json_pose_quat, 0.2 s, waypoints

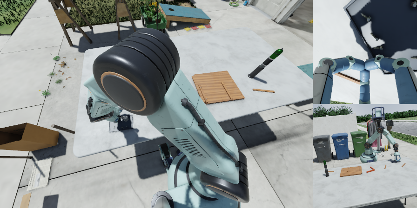R 356 377 25, 36 -3 -93, -39 91 -18, 0, tips 0 -8 132, 7 4 133, -7 4 132. Base. Head -14 62. Camera 41 194 650, 46 -11 -88, -24 -97 0
{"arm": {"position": [0.356, 0.377, 0.025], "rotation": [0.173, -0.210, 0.961, -0.053], "gripper": 0.000, "thumb": [0.000, -0.008, 0.132], "index": [0.007, 0.004, 0.133], "middle": [-0.007, 0.004, 0.132]}, "base": [0.000, 0.000, 0.000], "head": [-0.245, 1.081]}

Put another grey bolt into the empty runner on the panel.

{"arm": {"position": [0.356, 0.374, 0.031], "thumb": [0.000, -0.005, 0.130], "index": [0.003, 0.002, 0.131], "middle": [-0.003, 0.002, 0.129]}, "head": [-0.247, 1.079]}
